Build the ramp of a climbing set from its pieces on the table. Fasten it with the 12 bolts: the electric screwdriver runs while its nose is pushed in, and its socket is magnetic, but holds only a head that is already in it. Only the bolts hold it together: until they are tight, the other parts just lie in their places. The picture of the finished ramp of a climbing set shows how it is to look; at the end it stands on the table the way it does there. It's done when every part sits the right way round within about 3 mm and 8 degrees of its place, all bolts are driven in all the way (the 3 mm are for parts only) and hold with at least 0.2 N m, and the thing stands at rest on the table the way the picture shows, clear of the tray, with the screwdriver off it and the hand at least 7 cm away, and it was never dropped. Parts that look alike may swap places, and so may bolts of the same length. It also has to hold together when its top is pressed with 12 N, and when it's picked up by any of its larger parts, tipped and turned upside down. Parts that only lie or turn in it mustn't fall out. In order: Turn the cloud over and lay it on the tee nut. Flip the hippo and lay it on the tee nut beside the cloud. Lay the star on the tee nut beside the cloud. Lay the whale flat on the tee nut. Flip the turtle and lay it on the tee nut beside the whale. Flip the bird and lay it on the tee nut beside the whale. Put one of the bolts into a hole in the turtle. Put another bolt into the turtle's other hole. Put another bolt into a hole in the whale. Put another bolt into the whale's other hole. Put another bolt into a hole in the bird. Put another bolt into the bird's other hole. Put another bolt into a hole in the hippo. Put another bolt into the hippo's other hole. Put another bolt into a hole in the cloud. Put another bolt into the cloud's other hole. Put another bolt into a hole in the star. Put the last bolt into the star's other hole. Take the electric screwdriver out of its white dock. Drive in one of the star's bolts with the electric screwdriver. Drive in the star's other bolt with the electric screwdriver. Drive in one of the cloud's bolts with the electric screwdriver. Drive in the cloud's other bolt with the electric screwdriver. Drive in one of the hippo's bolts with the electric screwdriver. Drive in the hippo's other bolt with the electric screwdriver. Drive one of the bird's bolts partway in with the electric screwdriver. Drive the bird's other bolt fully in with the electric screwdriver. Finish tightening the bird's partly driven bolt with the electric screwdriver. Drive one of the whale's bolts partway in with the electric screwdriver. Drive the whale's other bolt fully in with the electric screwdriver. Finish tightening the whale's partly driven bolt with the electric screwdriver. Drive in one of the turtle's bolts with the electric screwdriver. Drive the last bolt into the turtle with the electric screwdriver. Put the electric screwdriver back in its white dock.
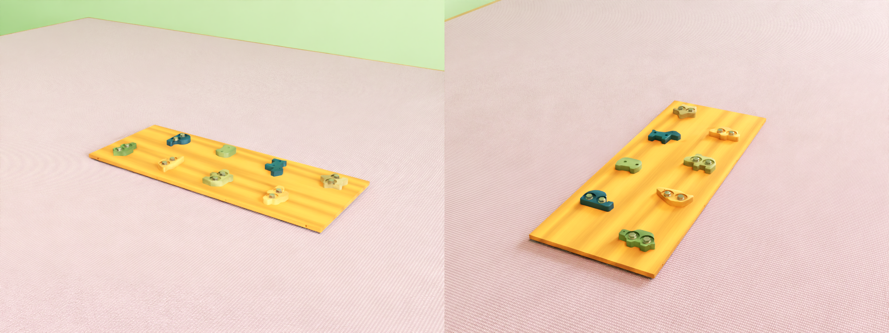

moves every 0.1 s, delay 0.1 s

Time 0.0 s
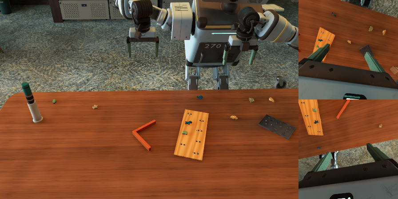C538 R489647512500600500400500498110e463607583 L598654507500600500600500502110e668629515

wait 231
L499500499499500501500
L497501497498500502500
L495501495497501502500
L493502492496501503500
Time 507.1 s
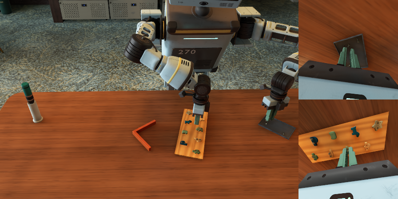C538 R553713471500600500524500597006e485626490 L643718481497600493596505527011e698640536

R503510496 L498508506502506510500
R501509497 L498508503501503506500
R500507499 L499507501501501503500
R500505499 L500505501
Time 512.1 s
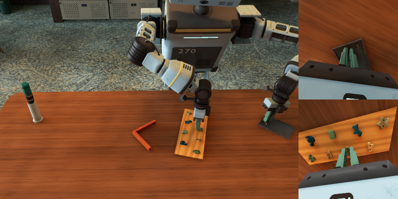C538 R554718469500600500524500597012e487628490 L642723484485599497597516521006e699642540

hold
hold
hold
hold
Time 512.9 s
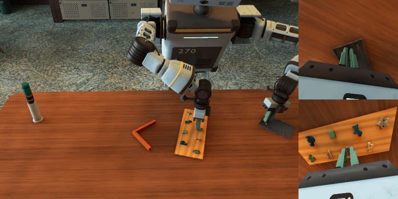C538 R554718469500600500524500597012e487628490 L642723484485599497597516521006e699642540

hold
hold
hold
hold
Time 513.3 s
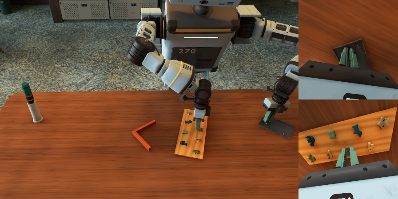C538 R554718469500600500524500597012e488628490 L642723484485599497597516521006e699642540

hold
hold
hold
hold
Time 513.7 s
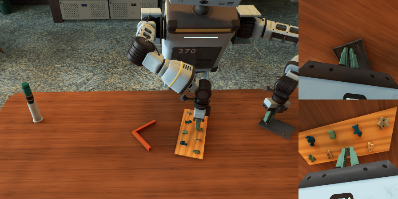C538 R554718469500600500524500597012e488628490 L642723484485599497597516521006e699642540

hold
hold
hold
hold
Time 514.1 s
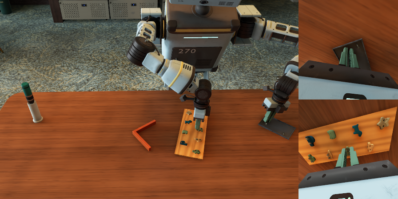C538 R554718469500600500524500597012e487628490 L642723484485599497597516521006e699642540

R500495500 L501500500
R500483500 L501499500500500499500
R500477499 L503498500500500497500
R500486500 L505498500501500493500
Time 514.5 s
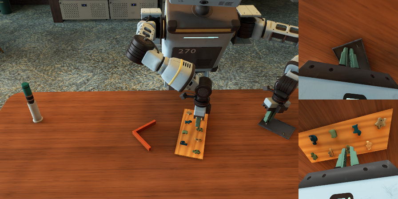C538 R554713469500600500524500597012e487626490 L643722484486599497597514521006e699642540

L507499500502500491500
L506501500502500491500
R500500500 L505502499502500493500
L502502500
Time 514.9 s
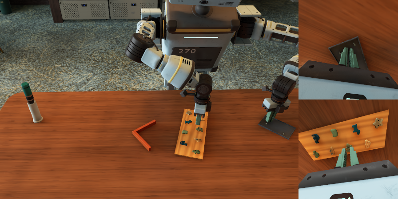C538 R554711469500600500524500597012e486625490 L645722484498600499598502521006e698641537

hold
L500501500
L500501500500500500505
L500499500
L500497499499500499500
L501492495496500499500
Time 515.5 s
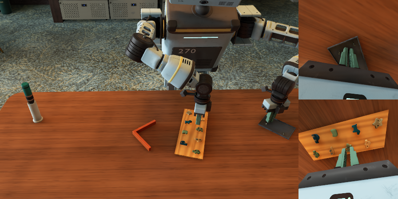C538 R554711469500600500524500597012e486625490 L646723484500600500598500521006e697642535

L501489492495500499503
L501489492495500499500
L501492493495500499500
L501496496
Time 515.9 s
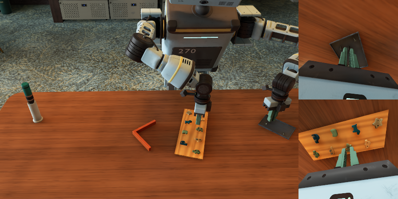C538 R554711469500600500524500597012e486625490 L646719481501600494598500521008e697640536

hold
hold
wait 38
L500501499
L501505498500501500500
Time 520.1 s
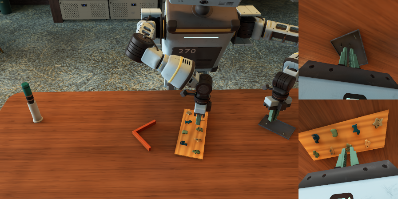C538 R554711469500600500524500597012e486625490 L646718480502600491598500521008e698640537

L502509498
L501511498500501500500
L500510499
L500507500
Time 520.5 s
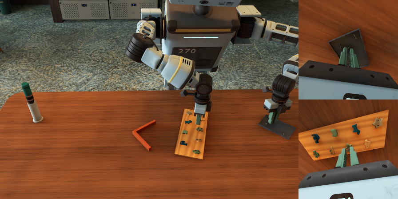C538 R554711469500600500524500597012e486625490 L647721479502600491598500520008e697641536

L501504500
L501502500
L500501500
hold
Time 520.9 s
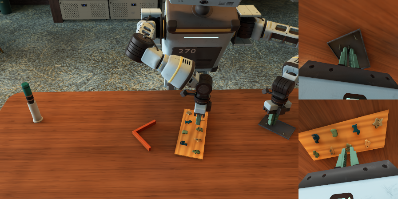C538 R554711469500600500524500597012e486625490 L647723479502600491598500520008e697642536

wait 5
L500501500500500500497
hold
hold
L500501500500501500497
hold
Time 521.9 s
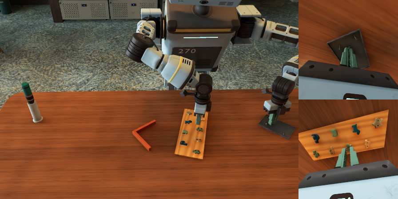C538 R554711469500600500524500597012e486625490 L647723479502600491598500520002e697642536

L500501500500500500500
L500501500500499500507
hold
hold
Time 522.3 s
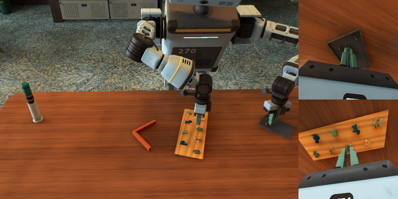C538 R554711469500600500524500597012e486625490 L647723479502600491598500519002e697642536

hold
hold
hold
hold
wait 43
